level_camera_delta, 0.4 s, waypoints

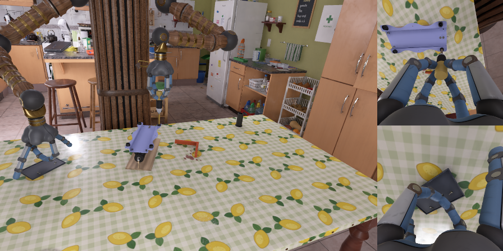R -591 608 869, 0 100 0, 95 0 -32, 0, tips 0 -8 162, 136 0 166, 0 8 162, -136 0 166. L -123 367 1139, 1 100 -4, -64 3 76, 24, tips 0 27 177, 22 -1 178, 0 -17 177, -20 -1 178. Base. Camera 1394, 3 42 91, 100 -6 0

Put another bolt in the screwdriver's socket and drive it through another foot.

R500499500500500500500t500500500i499500501m500499499r500500500 L500503500500500500485t497465476i463511472m499523486r536511474 B500500500
